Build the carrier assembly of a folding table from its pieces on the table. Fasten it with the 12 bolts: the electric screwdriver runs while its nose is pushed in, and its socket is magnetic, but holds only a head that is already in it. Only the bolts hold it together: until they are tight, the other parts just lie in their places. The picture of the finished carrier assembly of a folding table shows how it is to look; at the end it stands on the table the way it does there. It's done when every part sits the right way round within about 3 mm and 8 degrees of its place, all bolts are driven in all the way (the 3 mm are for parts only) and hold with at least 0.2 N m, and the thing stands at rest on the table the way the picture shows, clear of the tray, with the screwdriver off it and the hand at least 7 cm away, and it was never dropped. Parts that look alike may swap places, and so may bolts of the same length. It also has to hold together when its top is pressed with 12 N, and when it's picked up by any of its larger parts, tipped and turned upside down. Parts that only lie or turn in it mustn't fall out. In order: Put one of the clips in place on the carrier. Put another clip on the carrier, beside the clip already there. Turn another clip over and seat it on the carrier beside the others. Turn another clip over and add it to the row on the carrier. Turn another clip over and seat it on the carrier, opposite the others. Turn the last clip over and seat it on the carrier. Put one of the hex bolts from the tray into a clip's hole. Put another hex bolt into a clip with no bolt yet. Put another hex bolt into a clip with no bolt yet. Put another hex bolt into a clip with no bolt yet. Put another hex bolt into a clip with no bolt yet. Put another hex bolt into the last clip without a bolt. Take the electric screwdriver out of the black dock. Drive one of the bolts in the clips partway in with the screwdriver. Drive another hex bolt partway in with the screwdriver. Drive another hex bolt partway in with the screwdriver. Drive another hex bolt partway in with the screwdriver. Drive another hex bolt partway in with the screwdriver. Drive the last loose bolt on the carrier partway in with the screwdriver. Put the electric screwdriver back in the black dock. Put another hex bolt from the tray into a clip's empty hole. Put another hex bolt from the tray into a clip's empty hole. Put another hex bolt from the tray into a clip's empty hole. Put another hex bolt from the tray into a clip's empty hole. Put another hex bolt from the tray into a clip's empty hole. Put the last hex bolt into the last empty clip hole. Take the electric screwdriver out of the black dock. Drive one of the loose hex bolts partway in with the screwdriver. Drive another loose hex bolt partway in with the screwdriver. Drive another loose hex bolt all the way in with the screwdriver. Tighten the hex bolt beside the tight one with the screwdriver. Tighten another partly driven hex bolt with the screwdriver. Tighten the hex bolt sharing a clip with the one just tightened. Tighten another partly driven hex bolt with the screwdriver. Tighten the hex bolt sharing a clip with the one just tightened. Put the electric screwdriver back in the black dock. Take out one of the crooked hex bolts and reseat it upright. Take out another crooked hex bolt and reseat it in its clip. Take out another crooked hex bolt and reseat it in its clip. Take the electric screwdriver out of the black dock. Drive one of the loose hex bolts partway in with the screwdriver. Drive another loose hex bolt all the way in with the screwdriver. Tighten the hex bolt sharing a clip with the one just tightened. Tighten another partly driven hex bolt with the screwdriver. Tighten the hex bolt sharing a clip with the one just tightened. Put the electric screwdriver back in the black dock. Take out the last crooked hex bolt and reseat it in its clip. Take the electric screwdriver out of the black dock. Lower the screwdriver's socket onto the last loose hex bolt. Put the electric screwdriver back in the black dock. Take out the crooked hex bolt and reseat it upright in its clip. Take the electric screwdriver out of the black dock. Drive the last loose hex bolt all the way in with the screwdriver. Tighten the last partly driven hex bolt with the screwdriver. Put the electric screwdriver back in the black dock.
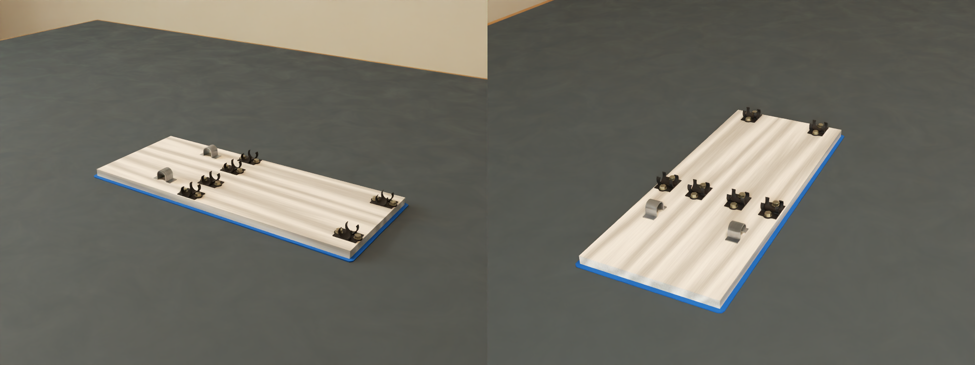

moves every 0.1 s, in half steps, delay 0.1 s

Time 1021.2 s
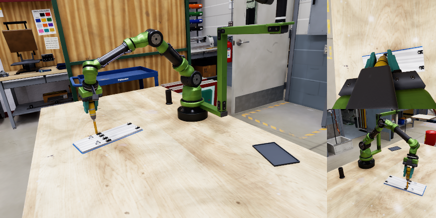C520 R402586505474591532577500563034e485508514

hold
hold
hold
hold
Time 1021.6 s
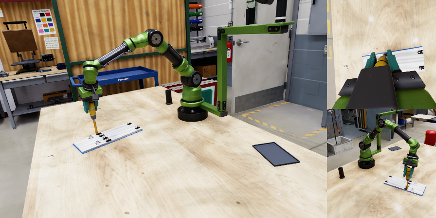C520 R402586505473591533577500563034e485508514

hold
hold
R501508502
R501512502
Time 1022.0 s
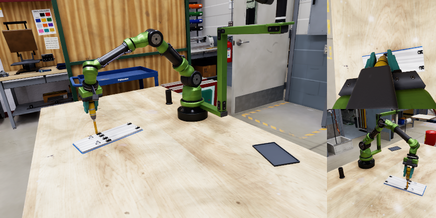C520 R402586505473591533577500563034e485508514

R503512500
R502510499
R502506499
R500502497
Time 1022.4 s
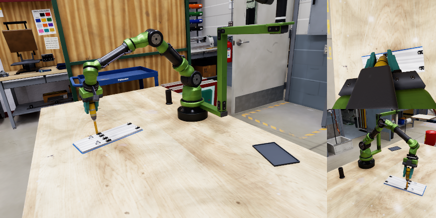C520 R402587505474591533577500563034e485508514

hold
hold
hold
R500504500
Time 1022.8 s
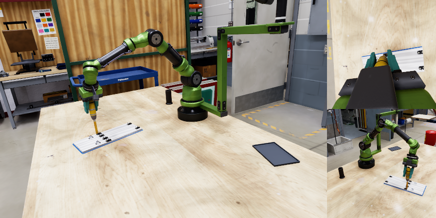C520 R402586505474591533577499563034e486508514

Re503502490
hold
hold
hold
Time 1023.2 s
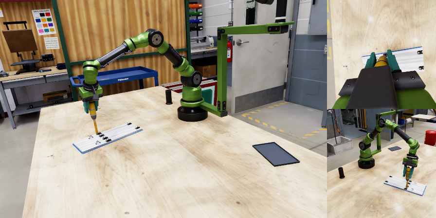C520 R402586505474591533577500563034e486508513

hold
hold
hold
hold
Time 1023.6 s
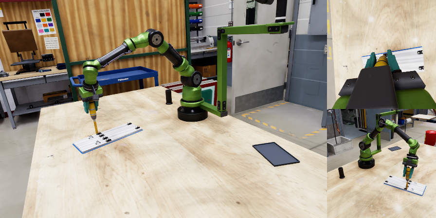C520 R402586505474591533577500563034e486508513

hold
hold
R500502497
R500500497
hold
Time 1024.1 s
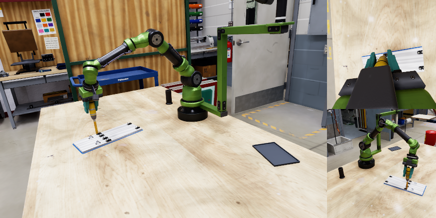C520 R402586505474591533577500563034e486508513

R500498500
hold
R501494502
R500494500
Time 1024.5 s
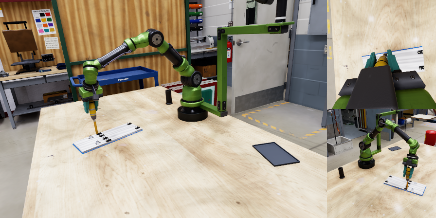C520 R402586505474591532577500563034e486508513

R500494500
R500494500
R500494500
R500492500
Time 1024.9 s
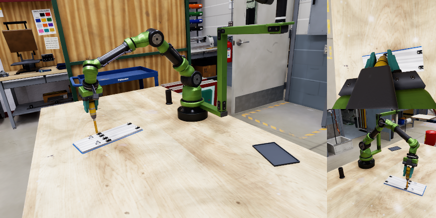C520 R402585505474591532577500563034e486508513

R500492500
R500490500
R498490494
R494492485501500502500
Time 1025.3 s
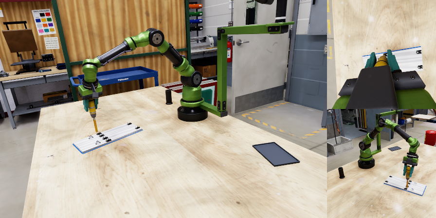C520 R402583505474591532577500563034e487508513

R489498478
R489502478501500502500
R492502486
R497500492
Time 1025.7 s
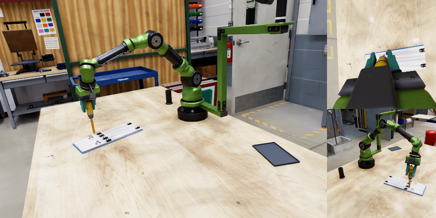C520 R400583501473590533577500563034e485511511

hold
hold
hold
Re507504485
hold
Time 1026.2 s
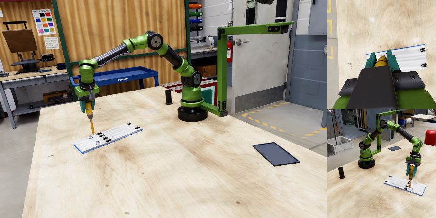C520 R400583501473590533577500563034e485511510

hold
hold
hold
hold
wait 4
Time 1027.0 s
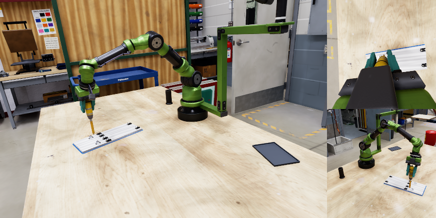C520 R400583501473590533577500563034e486511509

hold
hold
hold
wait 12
R501498502
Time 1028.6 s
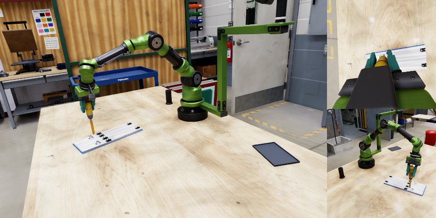C520 R400583501473590533577500563034e486511509

hold
R502498503
R502500503
R502500503
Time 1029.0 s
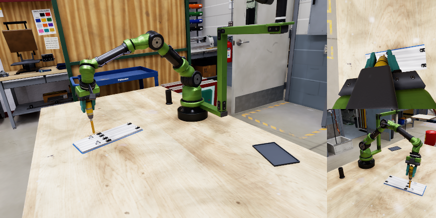C520 R400583501473590533577500563034e486511509

R502500503
R504498505
R504498505
R502498503
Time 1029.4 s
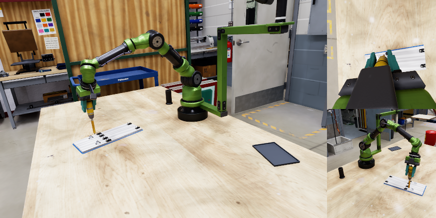C520 R401583502472590533577500564034e487510510

R502500503
R502500503
R502500503
R504498505
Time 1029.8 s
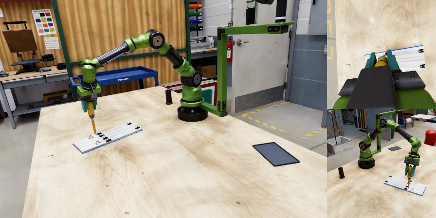C520 R401584503473590533577500563034e487509510

R504498505
R502498503500502500500
R502500503
R502500503
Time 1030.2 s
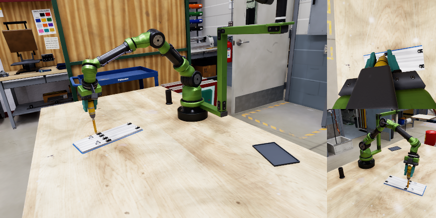C520 R402584504473590533578500563034e488509510

R502498503
R502498503
R504500505
hold
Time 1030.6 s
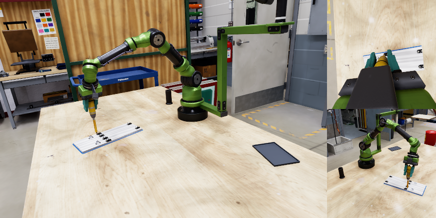C520 R403584505473590533578500563034e488508511

R501502502
R500504500
R500504500
R500504500
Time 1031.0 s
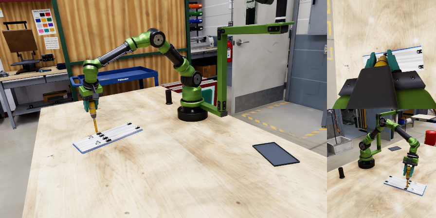C520 R403584505473590533578500563034e488508511

R500504500
R500504500
R500502500
R502502499
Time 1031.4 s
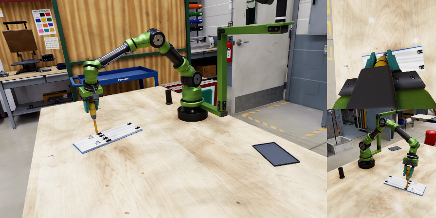C520 R403585505473590533578500563034e488509511

hold
hold
hold
hold
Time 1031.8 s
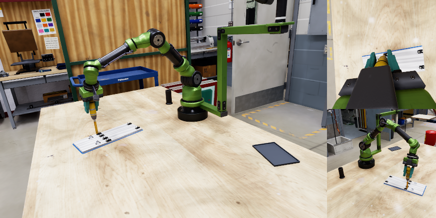C520 R403586505473590533578500563034e488509511

Re505504486
hold
hold
hold
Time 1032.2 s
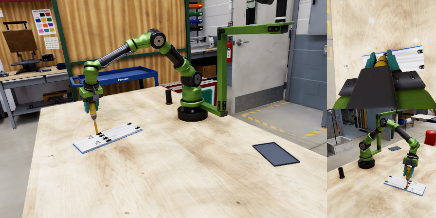C520 R403586505473590533578500563034e489509509

hold
hold
hold
hold
hold
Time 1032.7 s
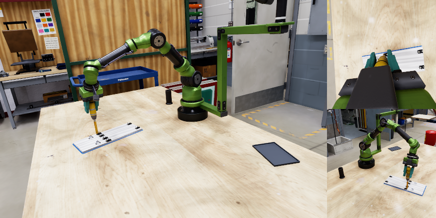C520 R403586505473590533578500563034e489509509

R498498501
hold
hold
R500500500
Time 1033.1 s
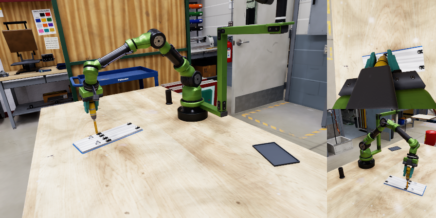C520 R403586505473590533578500563034e488509509

hold
hold
R500500500
R500502500
R500504500
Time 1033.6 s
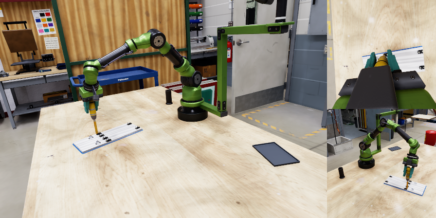C520 R402586505473590533578500563034e488509509

R500504500
hold
hold
hold
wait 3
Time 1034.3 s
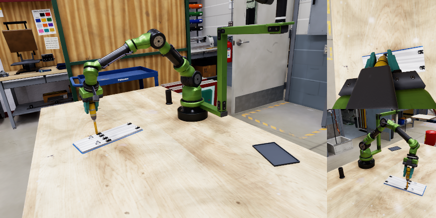C520 R402586505473590533578500563034e488509509

hold
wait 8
R500504500
R500506500
R500508500
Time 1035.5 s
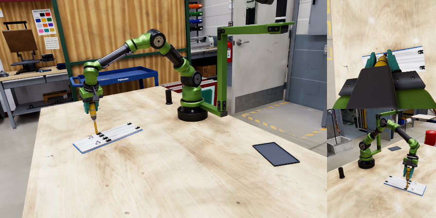C520 R402586505473590533578500563034e488509509

R500510500
R500510500
hold
hold
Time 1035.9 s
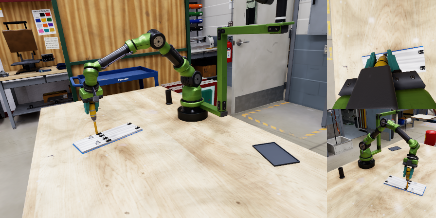C520 R402587505473590533578500563034e488510509

hold
hold
hold
hold
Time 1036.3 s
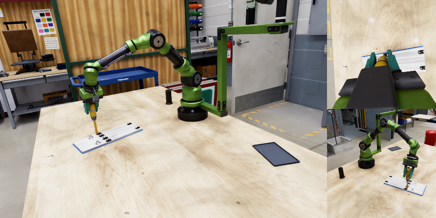C520 R402587505473590533578500563034e488510509

hold
hold
hold
R500504500
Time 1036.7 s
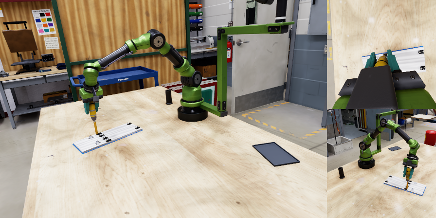C520 R402587505473590533578500563034e488510509

R500502500
R500500500
R500498500
hold
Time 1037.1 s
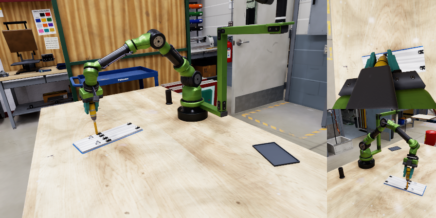C520 R402587505473590533578500563034e488510509

hold
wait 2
Re506504488
hold
hold
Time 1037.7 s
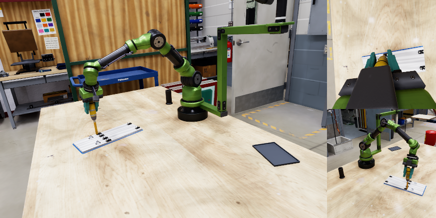C520 R402587505473590533578500563034e489510507

hold
hold
hold
hold
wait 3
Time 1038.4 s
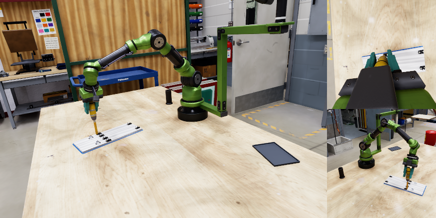C520 R402587505473590533578500563034e489510507

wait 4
R500500497502500499500
R498500494508500497500
R497500490511502495500
R495500486515502494500
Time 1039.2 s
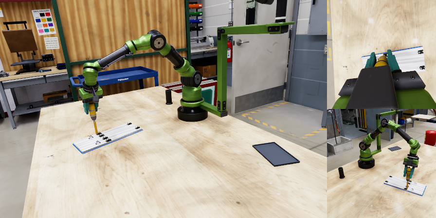C520 R402587504474589537578497563034e488513505

R494500482517502493500
R493502480520500493500
R493502480520500493500
R493504480519500492500
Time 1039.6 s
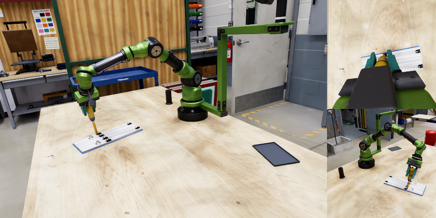C520 R401587500479585548578485561034e483522499

R492506481519500492500
R493506480520498493500
R493508480518498494500
R493508483515498494500
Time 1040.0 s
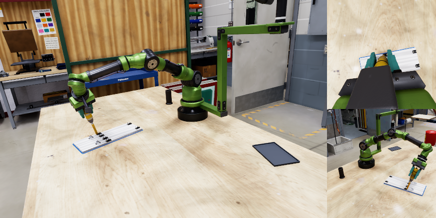C520 R399587496483578560577472558034e478535495

R493508487514498495500
R496508491509498496500
R496506495
R499502498502500499500
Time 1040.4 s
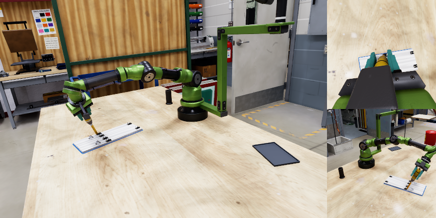C520 R398588493485573567575464556034e474545494

R499496498
R498488501
R498480501
R500478500498500501500
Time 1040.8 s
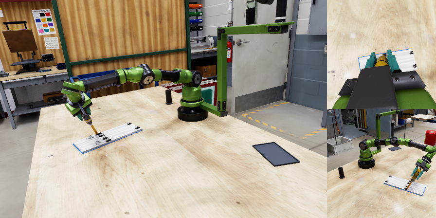C520 R398587493486572567575463555034e473545495

R503482500494502502500
R507488503489502505500
R511490502483500507500
R516494501475500510500
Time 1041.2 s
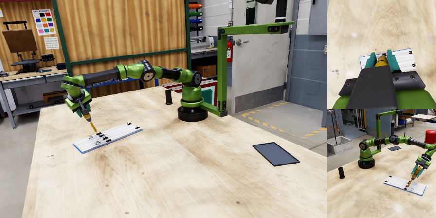C520 R399584494484576563576469557034e478535495

R518494502471500511500
R521496502468500511500
R518498502470498509500
R516500501474498509500
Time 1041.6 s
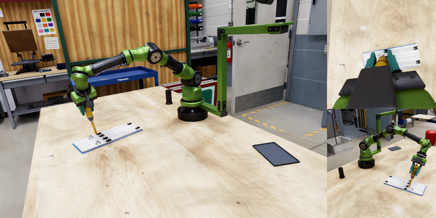C520 R403583494477586546578488561034e487518500

R514500502480498507500
R508500501488498504500
R503498500494498502500
hold
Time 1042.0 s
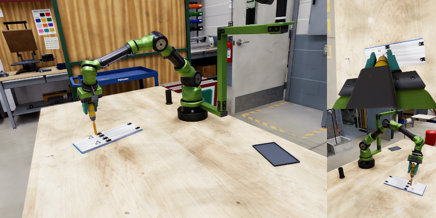C520 R405583494473590534577499564034e491511503

hold
R501500502
hold
Re504502492
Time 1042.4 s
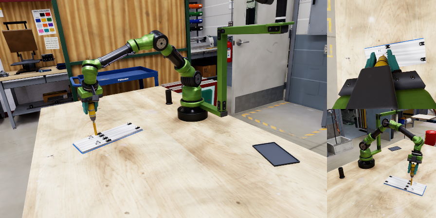C520 R405583494473590534577500564034e491511504

hold
hold
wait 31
R501500502
R502500503
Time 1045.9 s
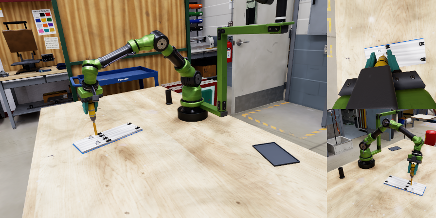C520 R405583494473590534577500564034e491512503

R504500505
hold
R502500503
R502500503
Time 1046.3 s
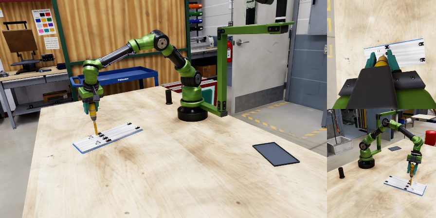C520 R406584495473590534577500564034e492511503

R502500503
R502500503
R504500505
R505500504
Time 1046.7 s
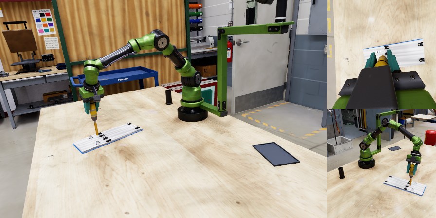C520 R406584496473590534577500564034e492510503

R504500502
R502500503
R502500503
R502500503
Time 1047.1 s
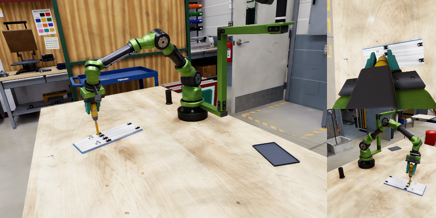C520 R407584497473590534577500564034e493510504

R502500503
R502502503
R502502503
R502500503
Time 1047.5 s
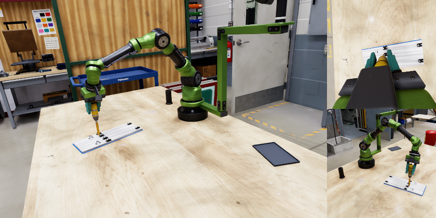C520 R408585498473590534577500564034e493509504

hold
hold
hold
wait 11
R502498499500502500500
